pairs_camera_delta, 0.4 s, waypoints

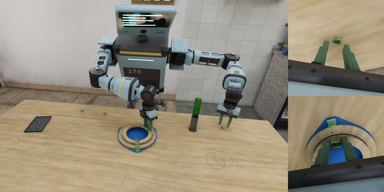R 22 173 983, -1 89 45, 54 39 -75, 30. L 479 166 1030, -2 88 47, -80 -30 52, 34. Base. Camera 656, 2 -88 -47

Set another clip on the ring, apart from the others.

R: position x=-2 y=-17 z=-7 rotation rx=+0.0 ry=+0.3 rz=+0.0 | L: position x=+0 y=-1 z=+0 rotation rx=+0.1 ry=+0.3 rz=+0.1 | base forward=+0 left=+0 turn_left=+0.0
